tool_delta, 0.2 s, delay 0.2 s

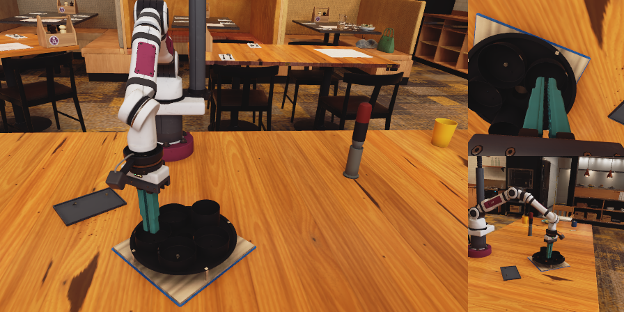R -147 446 582, 2 100 3, -90 0 44, 5. Camera 519, 2 44 90, 100 -4 0

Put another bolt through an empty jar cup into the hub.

R500501515500500500495
